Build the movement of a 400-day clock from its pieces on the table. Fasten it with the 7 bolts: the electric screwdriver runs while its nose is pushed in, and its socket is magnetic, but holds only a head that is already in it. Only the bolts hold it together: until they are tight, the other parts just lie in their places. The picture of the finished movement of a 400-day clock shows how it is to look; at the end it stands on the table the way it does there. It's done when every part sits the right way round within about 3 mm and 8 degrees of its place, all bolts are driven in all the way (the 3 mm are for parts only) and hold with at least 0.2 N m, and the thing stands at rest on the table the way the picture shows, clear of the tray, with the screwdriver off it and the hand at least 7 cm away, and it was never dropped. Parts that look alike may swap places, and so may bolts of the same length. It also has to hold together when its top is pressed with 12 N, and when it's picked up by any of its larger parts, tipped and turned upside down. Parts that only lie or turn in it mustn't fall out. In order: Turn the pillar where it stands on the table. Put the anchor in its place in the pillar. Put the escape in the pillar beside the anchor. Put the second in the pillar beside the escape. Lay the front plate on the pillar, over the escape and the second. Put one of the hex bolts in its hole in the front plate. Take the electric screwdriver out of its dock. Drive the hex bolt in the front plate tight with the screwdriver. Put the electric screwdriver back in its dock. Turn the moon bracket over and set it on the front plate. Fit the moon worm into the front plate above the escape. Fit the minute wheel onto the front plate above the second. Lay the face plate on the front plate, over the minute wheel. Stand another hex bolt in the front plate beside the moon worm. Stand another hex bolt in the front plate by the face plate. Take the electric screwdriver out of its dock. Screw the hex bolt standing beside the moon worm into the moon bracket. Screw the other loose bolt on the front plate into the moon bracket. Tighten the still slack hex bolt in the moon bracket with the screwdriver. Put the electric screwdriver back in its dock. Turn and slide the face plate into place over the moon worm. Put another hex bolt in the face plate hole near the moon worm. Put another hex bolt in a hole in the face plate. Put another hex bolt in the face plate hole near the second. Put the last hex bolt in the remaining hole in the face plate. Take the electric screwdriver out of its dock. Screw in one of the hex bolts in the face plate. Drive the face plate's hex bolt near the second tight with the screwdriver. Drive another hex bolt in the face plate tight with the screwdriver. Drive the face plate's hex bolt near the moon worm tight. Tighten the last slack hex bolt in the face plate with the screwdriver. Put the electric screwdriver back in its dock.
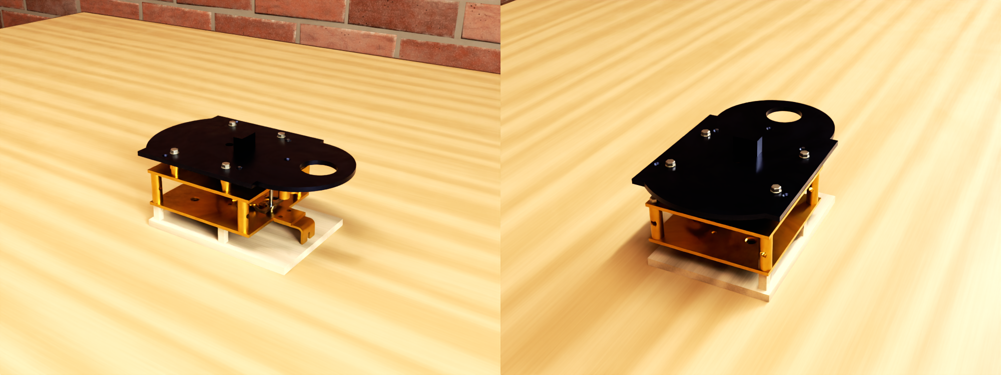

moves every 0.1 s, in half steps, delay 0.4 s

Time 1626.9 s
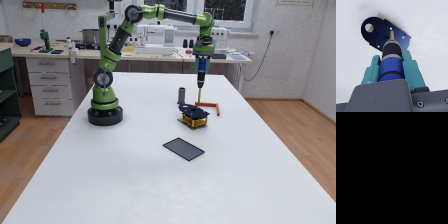C524 R544582548501600499598499479034e466521551

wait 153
R500502500
R500512503503500500500
R498522506
R498524506500500500500
R498520503
R499510502
R500502500
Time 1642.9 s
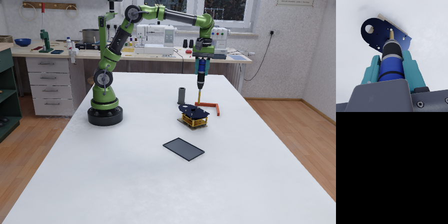C524 R543585549501600501598499479034e466521551

hold
R500498500
hold
hold
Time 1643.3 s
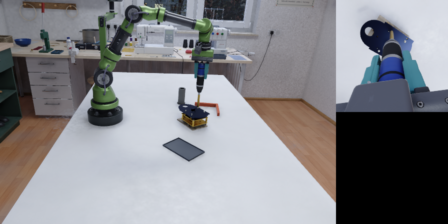C524 R543588549501600500598499480034e466521551

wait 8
R501498498
R501496496
R501496496
hold
hold
hold
hold
hold
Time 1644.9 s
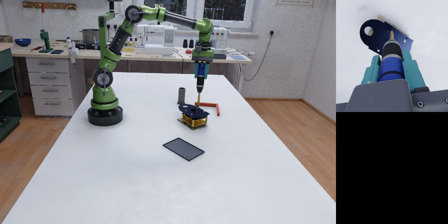C524 R543588549501600500598499480034e466521551

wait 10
R500500500
R501502498
R501504498
R500504500
R500506500
R500508500
R500508500
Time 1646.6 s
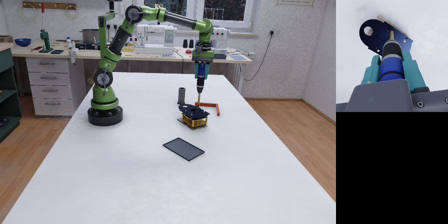C524 R544588548501600500598499480034e466521551

hold
hold
hold
hold
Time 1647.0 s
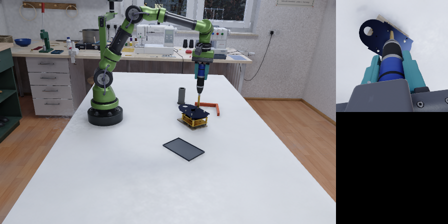C524 R543589548501600500598499479034e466521551

hold
R500504500
hold
hold
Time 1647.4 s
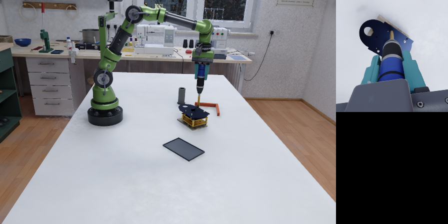C524 R543589548501600501598500480034e466521551

hold
hold
hold
R500504500
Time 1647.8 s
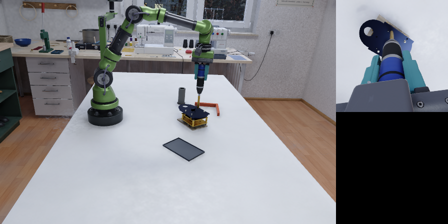C524 R543589549501600500598499479034e466521551

R500506500
R500508500
R500508500
R500508500
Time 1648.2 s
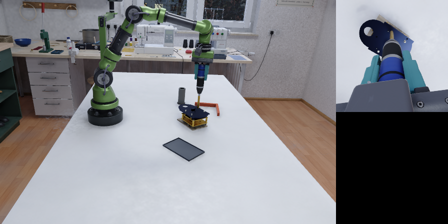C524 R543589549501600500598499479034e466521551

hold
hold
hold
hold
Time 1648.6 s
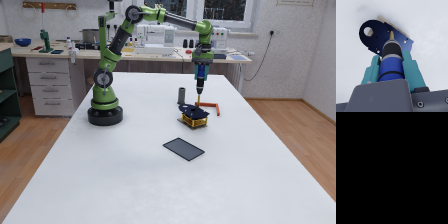C524 R543590549501600500598499480034e466521551

hold
hold
hold
R500506500
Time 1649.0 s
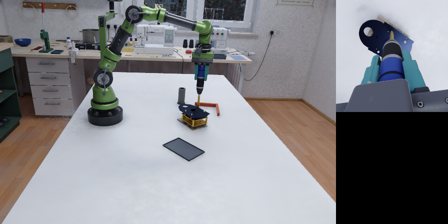C524 R543590549501600500598499480034e466521551

hold
hold
hold
hold
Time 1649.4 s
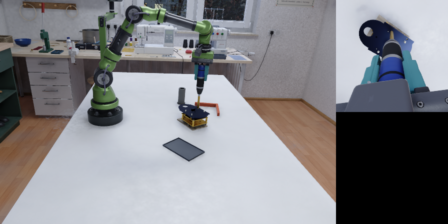C524 R543590549501600500598499480034e466521551

hold
hold
hold
hold
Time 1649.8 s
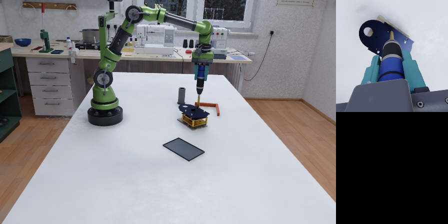C524 R543590549501600500598499480034e466521551

hold
hold
hold
hold
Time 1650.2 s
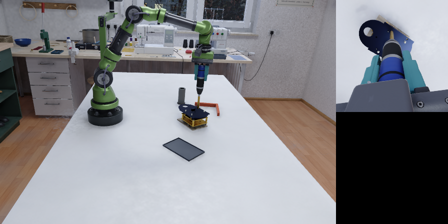C524 R543590549501600500598499480034e466521551

hold
hold
hold
hold
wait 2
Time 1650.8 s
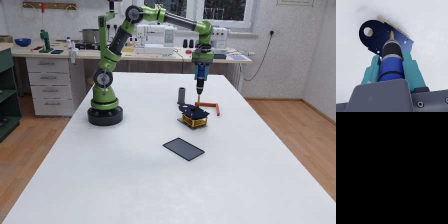C524 R543590549501600500598499479034e466521551

hold
hold
hold
hold
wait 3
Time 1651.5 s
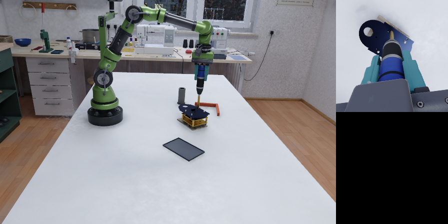C524 R543590549501600500598499479034e466521551

hold
R500500500500496500500
R498496499501494498500
R495496496502492497500
R489496495504494491500
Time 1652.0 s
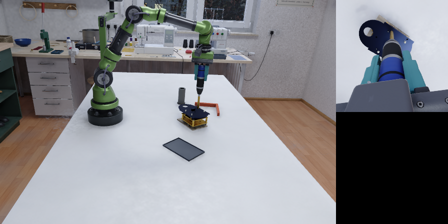C524 R543590549501600500598499479034e466521551

R483496490508496486500
R479498485512500484500
R477498484513500482500
R479498488509500484500
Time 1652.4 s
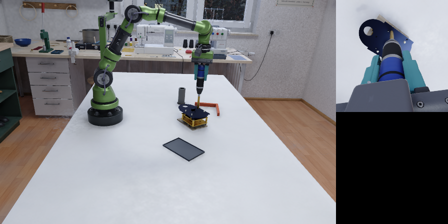C524 R543590548503600502599498484034e463520550

R492496497
R506492502496500505500
R516490509493500513500
R519488511492500514500
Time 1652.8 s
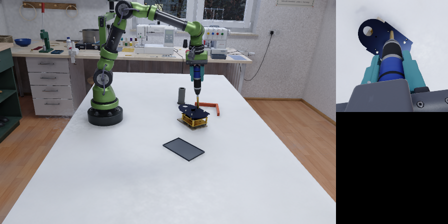C524 R538590545516598510598486484034e453516547

R521490515489500515500
R519492514489500515500
R511494508493500510500
hold
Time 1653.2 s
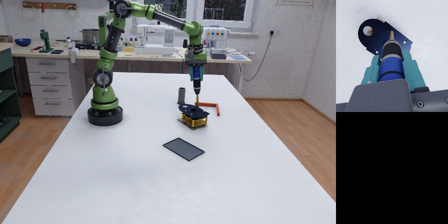C524 R540589546511599507598490484034e458518548

hold
hold
hold
hold
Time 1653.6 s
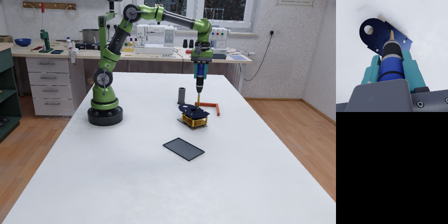C524 R543588548502600501599498485034e465521550

hold
hold
hold
hold
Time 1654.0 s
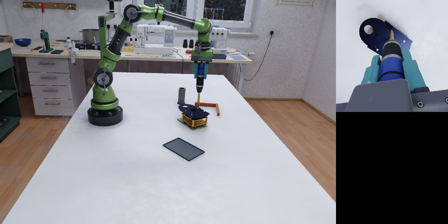C524 R543588548502600501599498484034e464520550

R502498501
hold
hold
hold
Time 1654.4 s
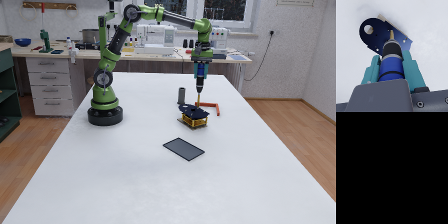C524 R543588548502600501599498484034e464520550

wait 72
R500494500
R499490502
R496482495
R493474485
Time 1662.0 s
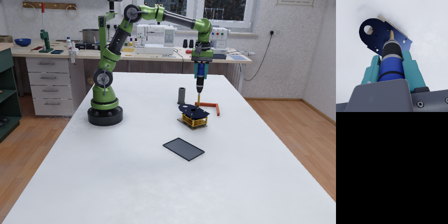C524 R543588548502600501599498484034e465521550

R486476465500502500500
R476484441500504503500
R473490428500506503500
R471492427500506503500
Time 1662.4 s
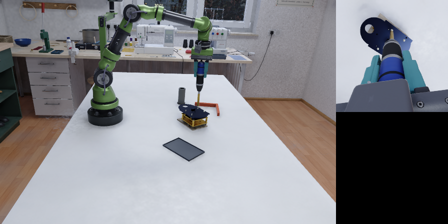C524 R542585547502600501599498485034e464520550

R478494442500504503500
R485496462
R492498480500502500500
hold
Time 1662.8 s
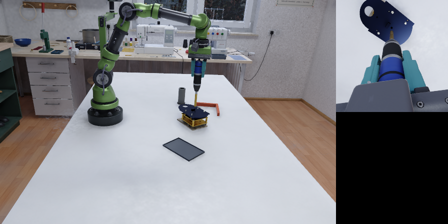C524 R536582533501600502598500481034e460518546

hold
hold
hold
hold
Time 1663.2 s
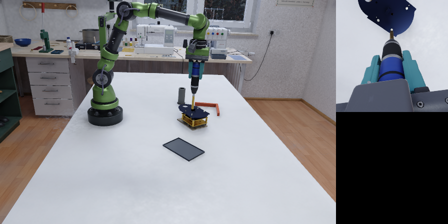C524 R534582527500600502598500479034e459518545

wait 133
R500502500
R499512502
R497522500
R498524499
R500518497
hold
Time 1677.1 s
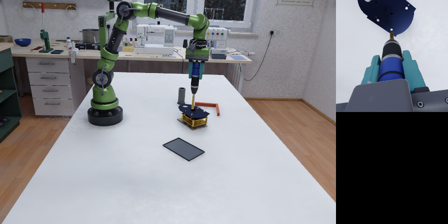C524 R534582528500600502598500479034e459518545

R500500500
hold
R500498500
hold
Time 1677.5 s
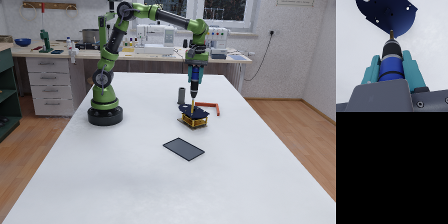C524 R534588527500600502598500479034e460518545

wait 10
R502498501
hold
hold
hold
hold
hold
hold
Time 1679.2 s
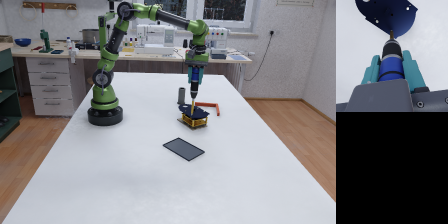C524 R534588527500600502598500479034e460518545

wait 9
R500500500
R500502500
R500502500
R500504500
R500504500
R498504499
R498506499
R500506500
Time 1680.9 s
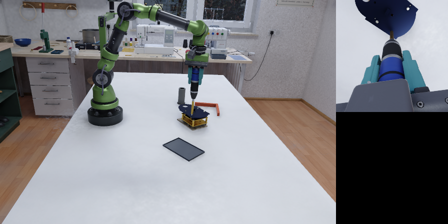C524 R534588527500600502598500479034e460518545

R500506500
hold
hold
hold
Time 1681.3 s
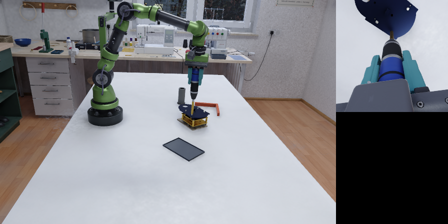C524 R534589527501600502598500479034e460518545

hold
hold
hold
hold
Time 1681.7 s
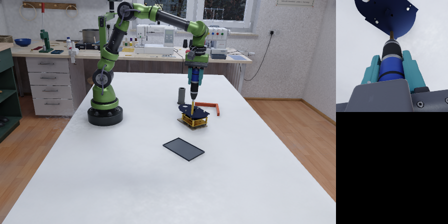C524 R534589527500600502598500479034e460518545

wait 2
R500506500
R500508500
hold
R500506500
R500506500
R500508500
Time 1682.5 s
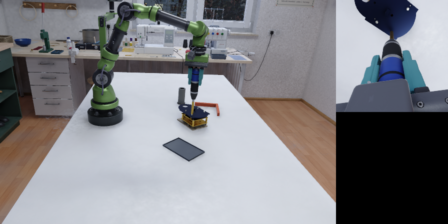C524 R534589527500600502598500479034e460518545

hold
hold
hold
hold
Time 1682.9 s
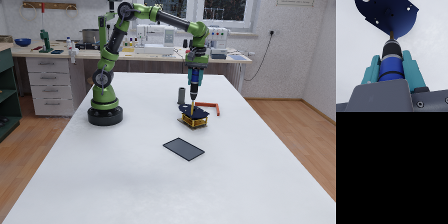C524 R534590527500600502598501479034e460518545

hold
hold
hold
hold
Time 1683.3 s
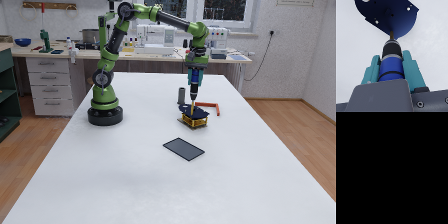C524 R534590527500600502598501479034e460518545

hold
hold
R500506500
R500508500
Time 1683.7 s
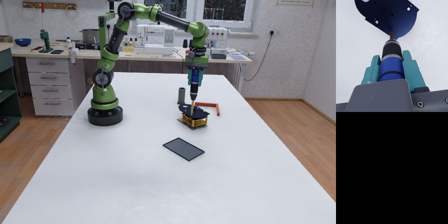C524 R534590527500600502598501479034e460518545

R500510500
hold
R500510500
hold
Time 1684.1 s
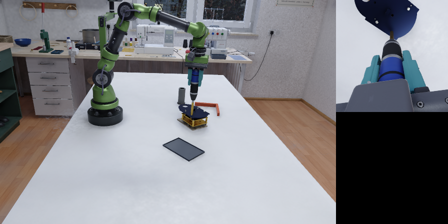C524 R534590527500600502598500479034e460518545

hold
hold
R502508501
hold
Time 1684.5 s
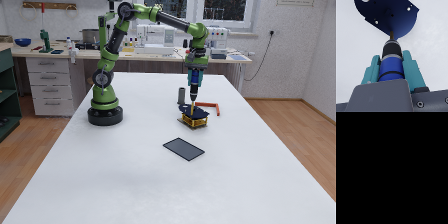C524 R534591527500600502598500479034e460518545

hold
R500508500
hold
R500508500
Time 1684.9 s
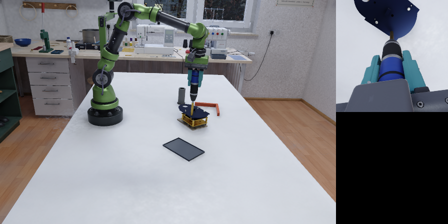C524 R534591528500600502598501479034e460518545

hold
hold
R500508500
hold
